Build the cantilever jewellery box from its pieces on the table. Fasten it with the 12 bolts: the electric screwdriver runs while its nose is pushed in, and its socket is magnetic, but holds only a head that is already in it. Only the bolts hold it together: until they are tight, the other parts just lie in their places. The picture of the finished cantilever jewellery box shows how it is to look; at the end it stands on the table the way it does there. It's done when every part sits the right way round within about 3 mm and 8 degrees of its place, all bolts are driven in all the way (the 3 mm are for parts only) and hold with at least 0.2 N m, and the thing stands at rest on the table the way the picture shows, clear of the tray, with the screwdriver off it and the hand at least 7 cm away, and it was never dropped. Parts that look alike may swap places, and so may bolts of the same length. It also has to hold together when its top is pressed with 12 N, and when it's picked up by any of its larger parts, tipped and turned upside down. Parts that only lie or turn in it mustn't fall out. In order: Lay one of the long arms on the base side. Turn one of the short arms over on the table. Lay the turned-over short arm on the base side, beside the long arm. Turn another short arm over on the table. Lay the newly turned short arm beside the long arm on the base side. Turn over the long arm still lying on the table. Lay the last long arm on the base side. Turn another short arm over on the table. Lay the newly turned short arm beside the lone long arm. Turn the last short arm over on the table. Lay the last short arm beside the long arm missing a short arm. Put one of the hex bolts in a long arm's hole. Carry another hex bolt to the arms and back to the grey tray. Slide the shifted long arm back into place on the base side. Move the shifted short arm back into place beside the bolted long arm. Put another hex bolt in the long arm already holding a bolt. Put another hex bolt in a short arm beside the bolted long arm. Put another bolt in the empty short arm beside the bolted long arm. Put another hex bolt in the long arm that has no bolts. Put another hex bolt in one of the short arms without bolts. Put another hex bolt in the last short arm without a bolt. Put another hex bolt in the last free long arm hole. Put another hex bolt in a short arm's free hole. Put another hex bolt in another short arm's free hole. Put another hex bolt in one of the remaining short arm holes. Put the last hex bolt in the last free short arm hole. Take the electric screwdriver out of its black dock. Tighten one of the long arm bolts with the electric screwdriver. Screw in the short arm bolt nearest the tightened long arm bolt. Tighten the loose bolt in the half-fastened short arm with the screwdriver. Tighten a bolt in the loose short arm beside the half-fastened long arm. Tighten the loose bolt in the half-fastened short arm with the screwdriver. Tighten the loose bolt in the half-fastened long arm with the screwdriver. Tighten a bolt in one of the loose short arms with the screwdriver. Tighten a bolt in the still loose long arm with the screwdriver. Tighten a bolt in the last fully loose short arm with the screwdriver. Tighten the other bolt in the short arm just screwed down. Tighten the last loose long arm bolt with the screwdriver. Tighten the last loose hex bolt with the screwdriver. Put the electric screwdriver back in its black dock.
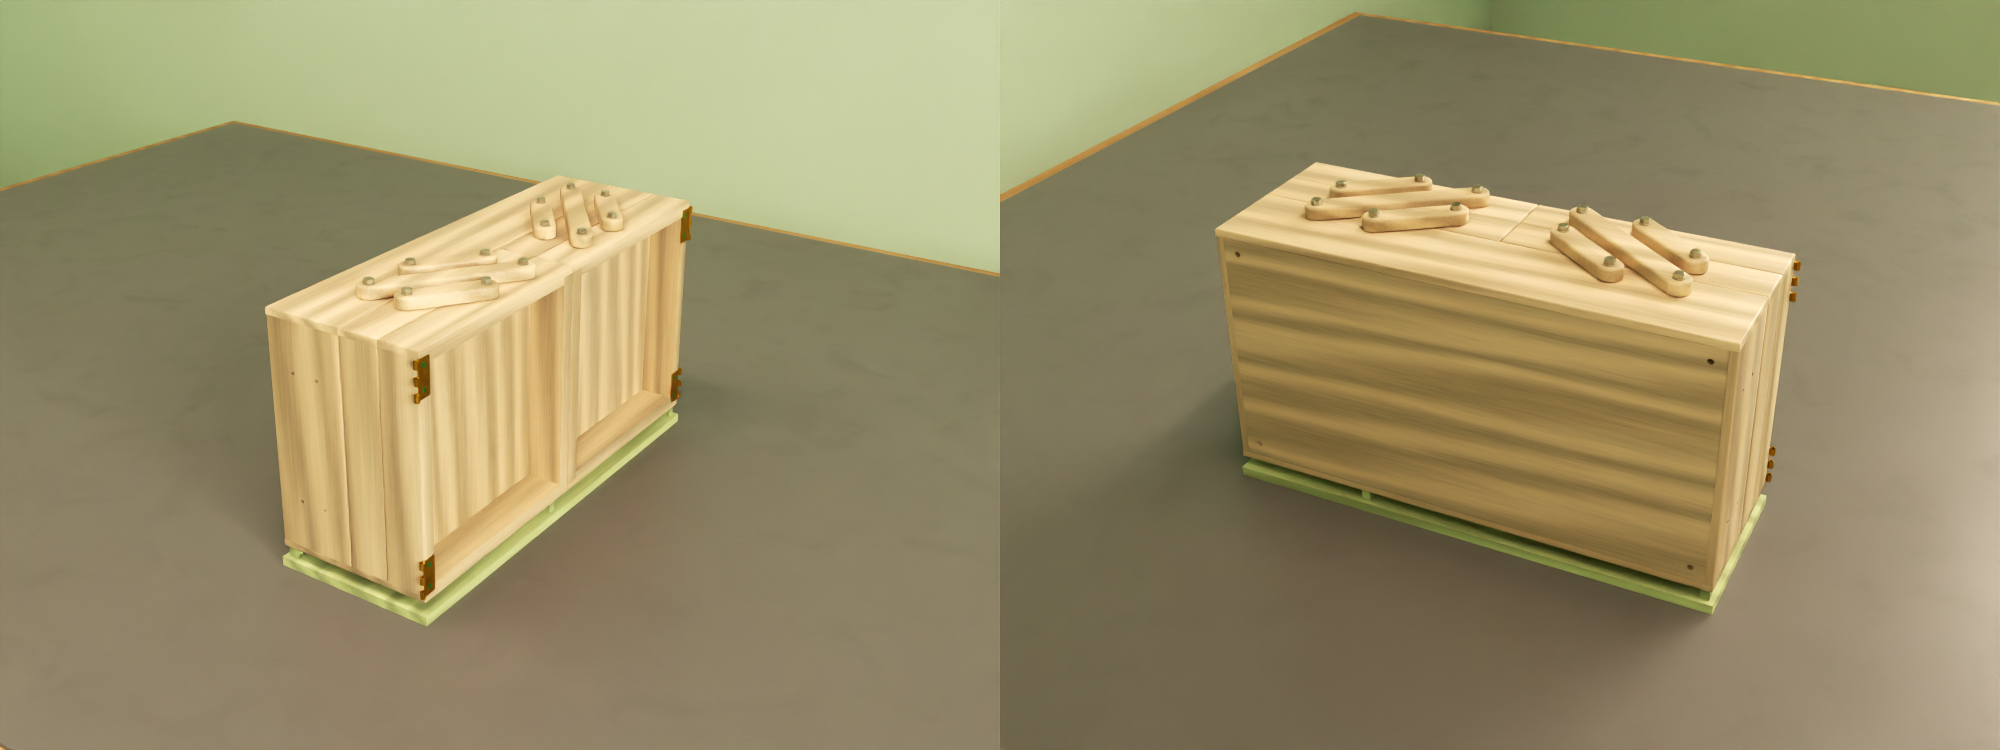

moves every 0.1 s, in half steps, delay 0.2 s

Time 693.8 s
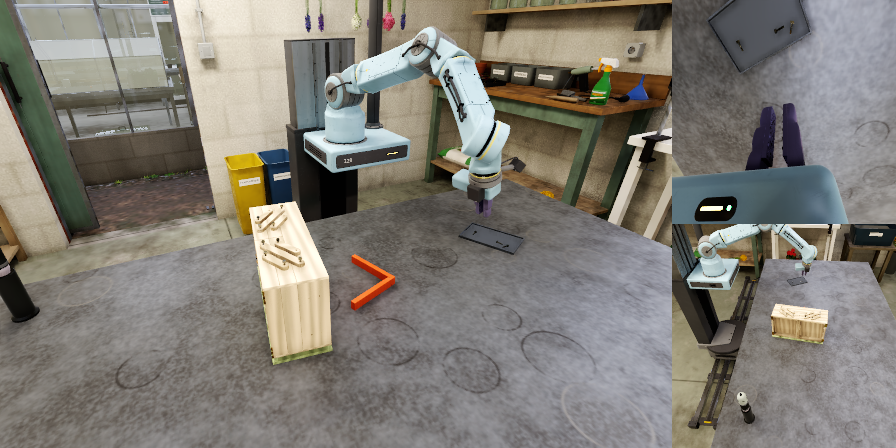C529 R590604443532593518546501411010e563516504

R527534527506562467500
R523532525502558470500
R518526523499550475500
R517524520498546477500
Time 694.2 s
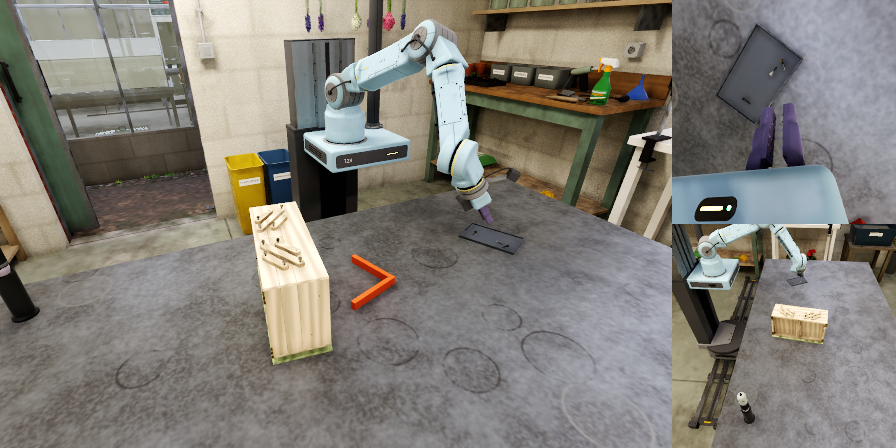C529 R597613450559581498497501400010e562511505

R516522517496542478500
R514524516492542480500
R514522516494540481500e537514519
R513524514492542480500e570532538
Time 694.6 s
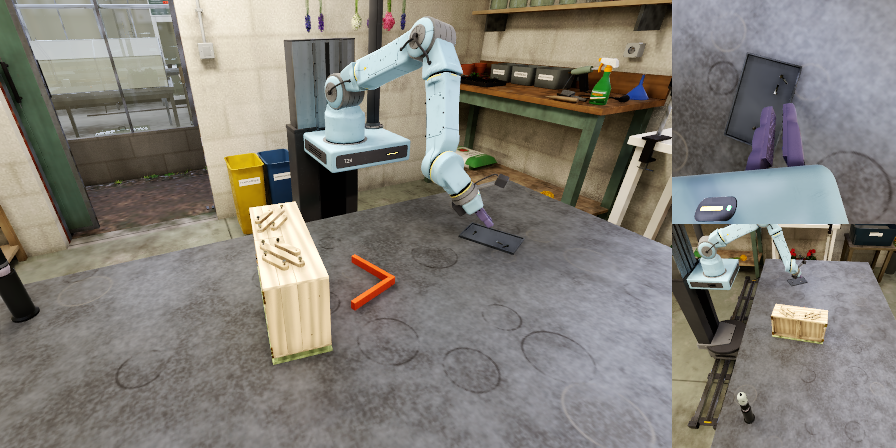C529 R600618453567570475465500406010e563510506

R516528513488546480500e599552562
R513526514486544484500e602562573
R510520512487534486500e578554563
R505514507491520491500
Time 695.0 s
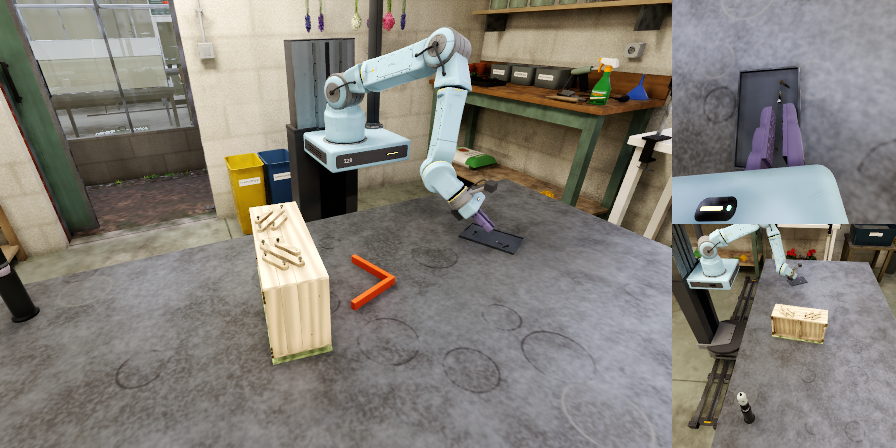C529 R603623456564559450438500421010e580520517

R502514501496510495500
R502510501
R502506501
hold
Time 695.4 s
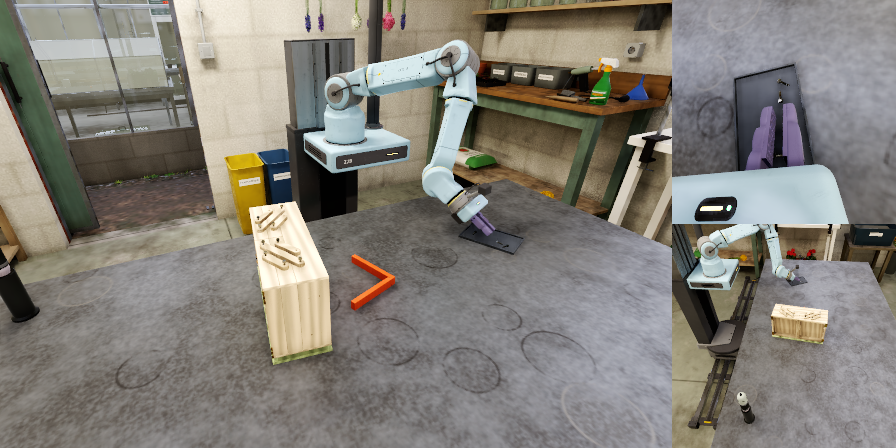C529 R603625457562555444433500426010e586525521

hold
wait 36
R504504497500498500500
R514510491500494500500
R518516487500494500500
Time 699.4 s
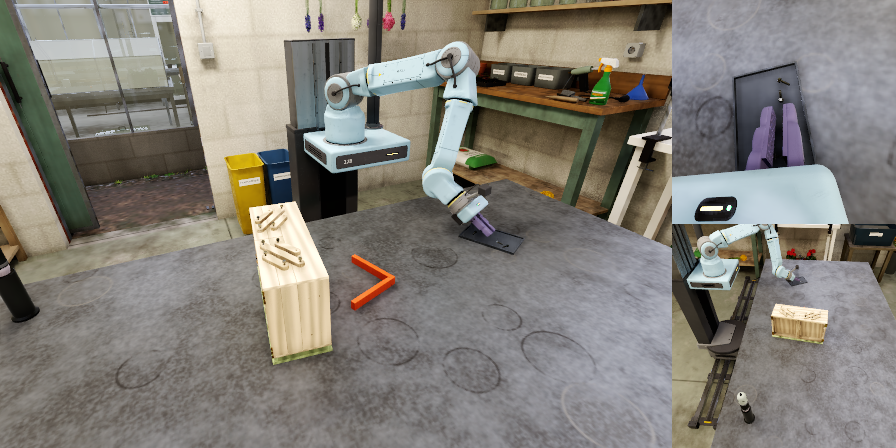C529 R603626457562555444433500425010e586526521

R517516484500496500500
R513514489
R508508493500498500500
R504504497
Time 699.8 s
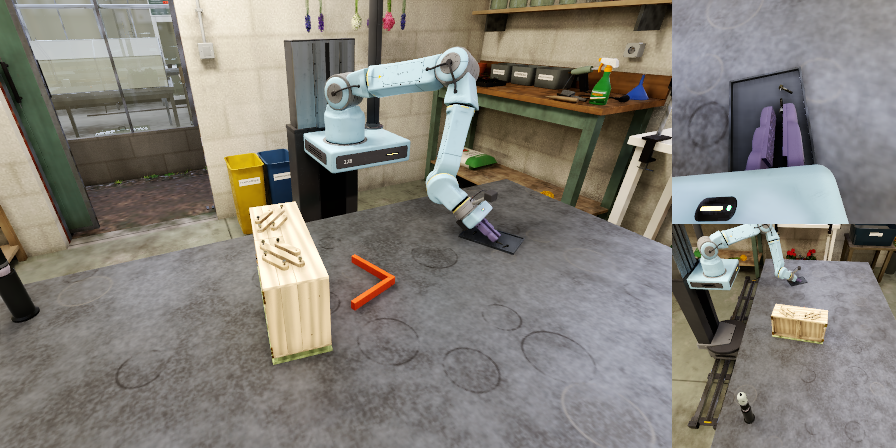C529 R607629454564555446436500423010e586530519

hold
R500502500
hold
R500502500500500500490
hold
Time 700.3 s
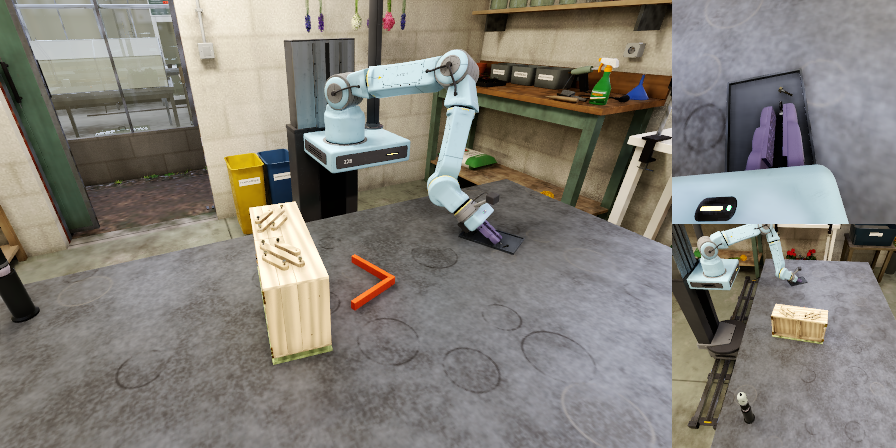C529 R607630454564555447437500423010e585530519

hold
hold
hold
hold
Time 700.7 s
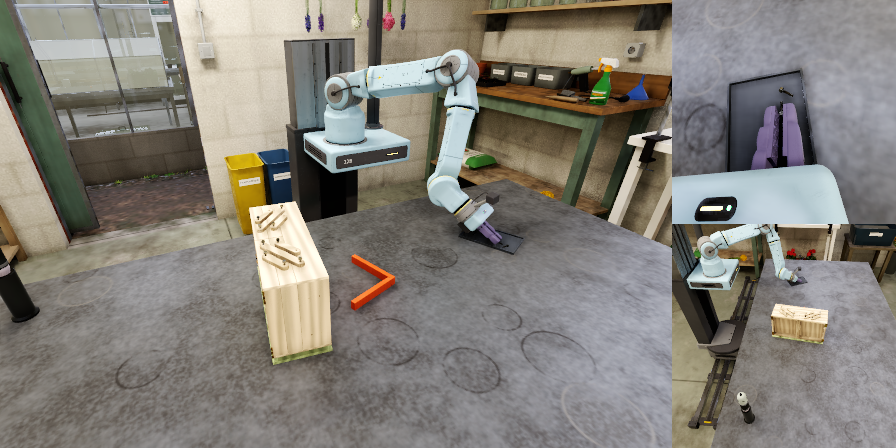C529 R607630454565555447437500423006e585530519

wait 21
R498498499
R498486499
R500466500
R500442500e497450514
R500426500
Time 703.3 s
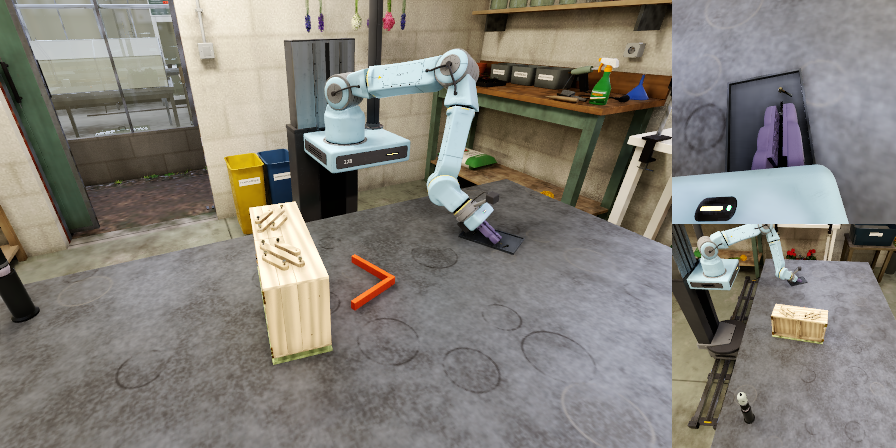C529 R607626454564555447437500423005e585527519

R500412500
R500408500
R501404498
R499406497
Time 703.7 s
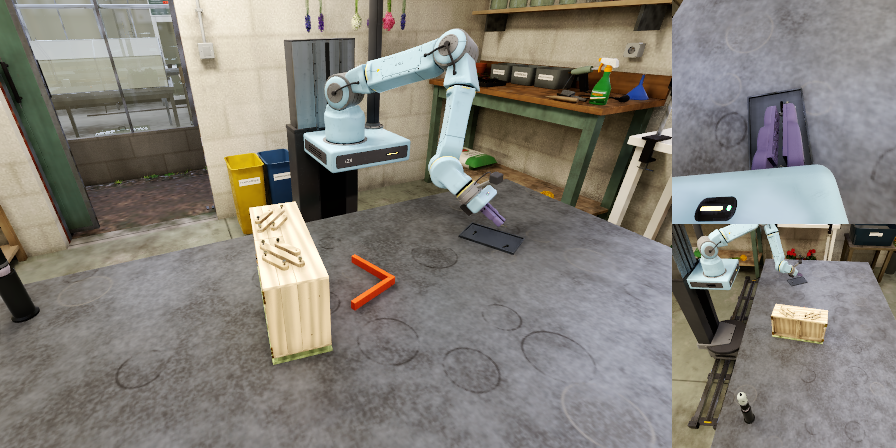C529 R607611454564555447436500423005e582511523

R499416497
R501432498
R503450499
R502466501
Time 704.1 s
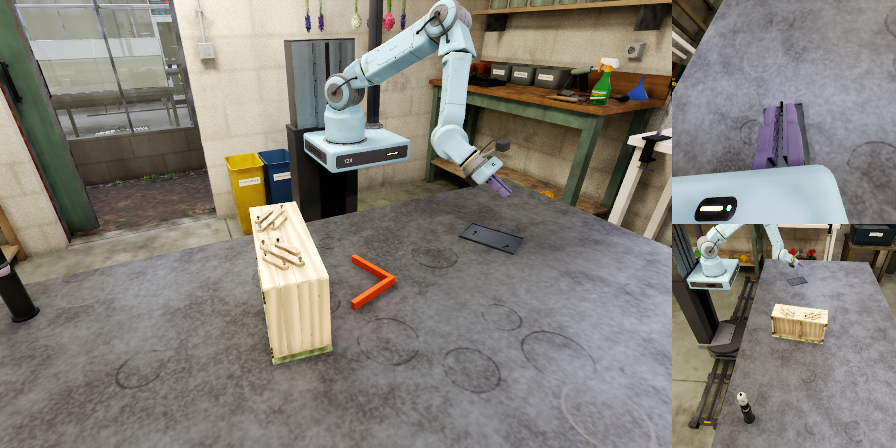C529 R607590453564555447436500423005e576496528

R502482501
R502490501
hold
R500498500
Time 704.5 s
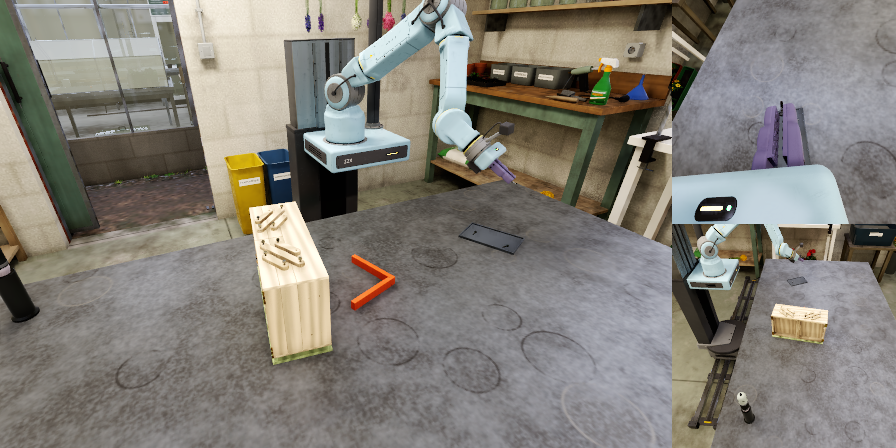C529 R607585453564555447437500423005e574492530

hold
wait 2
B500495500
B500487500
B500478500
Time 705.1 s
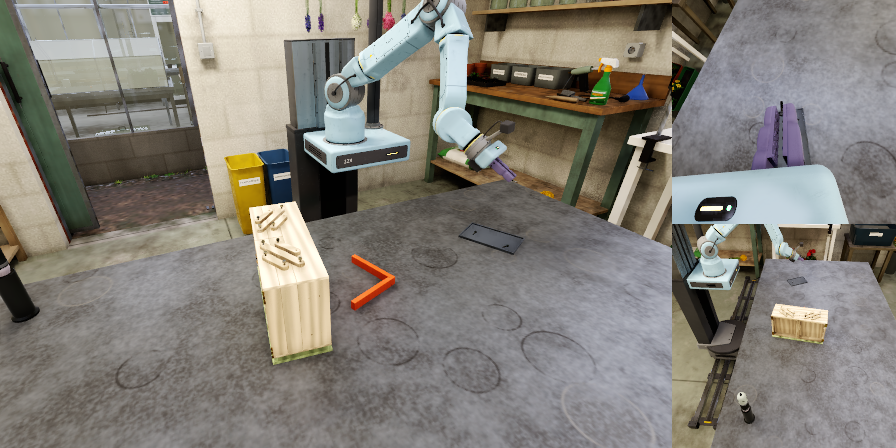C529 R607585453564555447437500423005e573492530

B500469500
B499461500
B499454500
B500448500
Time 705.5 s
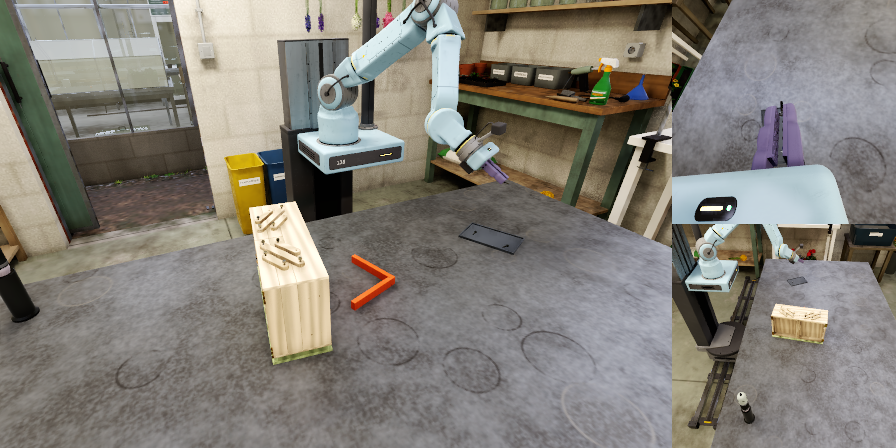C529 R597585449564555447437500423005e561492525

B500442500
B500437500
B500435500
B499432500
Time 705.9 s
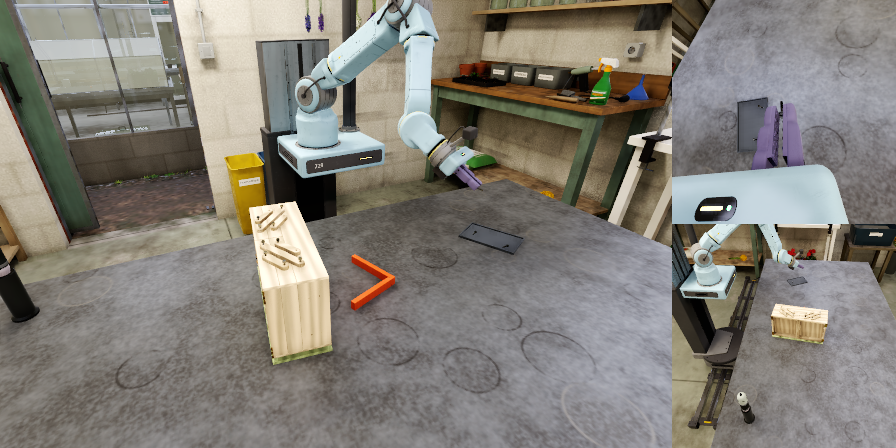C529 R572585438564555447436500423005e539492515

B499433499
B500434499
B500436500
B500439500
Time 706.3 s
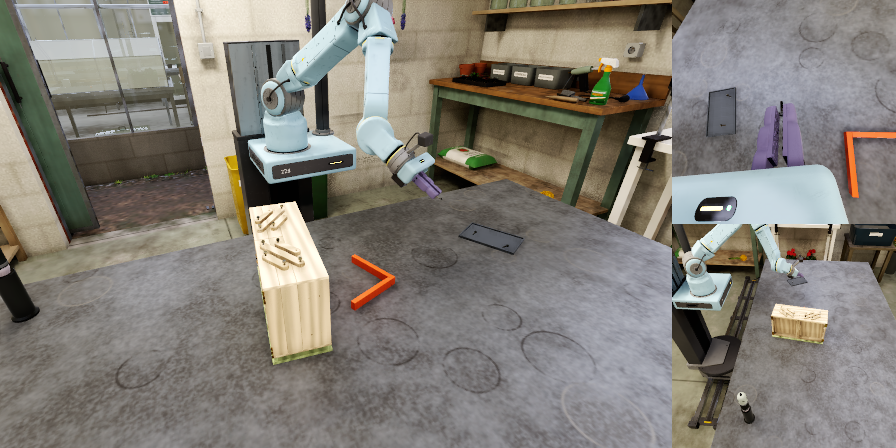C529 R548585428564555447436500423005e512492503

B500444500
B499450500
B499456500
B500462500
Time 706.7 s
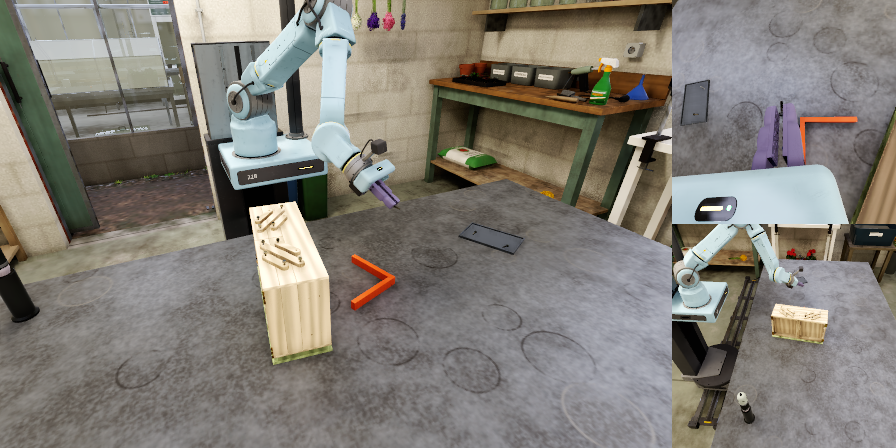C529 R522585417564555447436500423005e489492494

B500471500
B500480500
B500489500
hold
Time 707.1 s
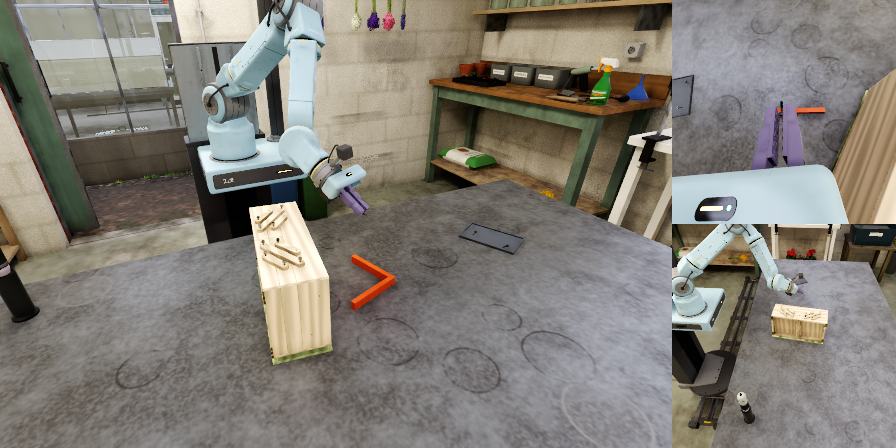C529 R511585412564555447436500423005e476492488

hold
hold
hold
hold
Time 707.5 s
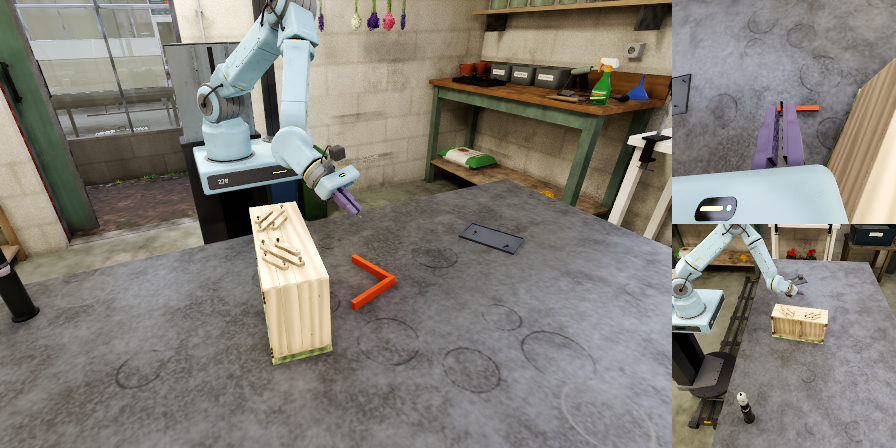C529 R509585412564555447436500423005e476492488

hold
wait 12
R500496500500498500500
R498482499501490503500
R496468498504482505500
